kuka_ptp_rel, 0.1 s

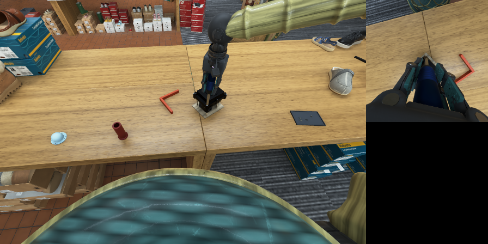R joints 127 35 56 117 -67 -67 -90, 637 -86 213, 1 1 -100, 36 93 1, 32. Torso joints 575. Base. Camera 122 3 654, 59 3 -81, 6 -100 0

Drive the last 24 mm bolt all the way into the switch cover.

PTP_REL {A1 -0.05, A2 -0.01, A3 -0.05, A4 0.00, A5 -0.05, A6 0.06, A7 0.01}
GRIP(0.0)
